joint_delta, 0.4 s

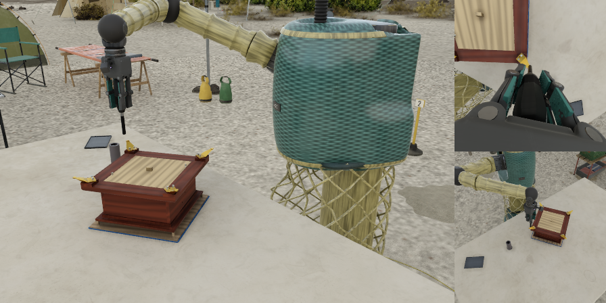R joints 117 31 73 99 -68 -84 21, 732 -47 307, 0 0 -100, 67 -74 0, 30. Torso joints 585. Base. Camera 788 1322 661, -27 -89 -37, -96 30 -1

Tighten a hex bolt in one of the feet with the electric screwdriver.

R486465500501494523533470 B500500500
